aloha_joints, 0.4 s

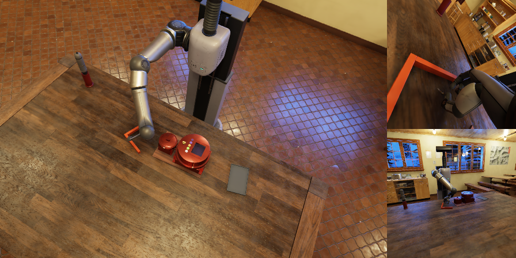R joints 95 8 41 66 123 89 5, 459 -108 21, -3 -2 -100, -78 -62 4, 4, tips 15 27 90, 15 52 92, 5 36 62, -8 34 55. Torso joints 759. Base. Camera 973 336 1168, -50 -17 -85, -48 87 10
[1.650, 0.140, 0.720, 1.155, 2.153, 1.547, 0.091, 0.05, 0.015, 0.027, 0.090, 0.015, 0.052, 0.092, 0.005, 0.036, 0.062, -0.008, 0.034, 0.055, 0.759, 0.000, 0.000, 0.000]

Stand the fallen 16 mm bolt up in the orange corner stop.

[1.636, 0.139, 0.718, 1.136, 2.154, 1.545, 0.088, 0.05, 0.015, 0.027, 0.090, 0.015, 0.052, 0.092, 0.005, 0.036, 0.063, -0.008, 0.034, 0.055, 0.759, 0.000, 0.000, 0.000]
